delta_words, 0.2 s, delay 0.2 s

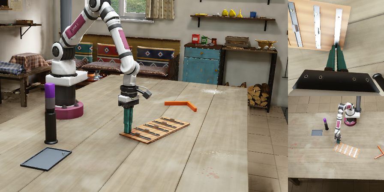R -44 456 1257, 0 100 -1, -59 -1 -81, 5. Camera 1242, 1 25 97, 100 -4 0

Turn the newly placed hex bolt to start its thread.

R right 0 close 5
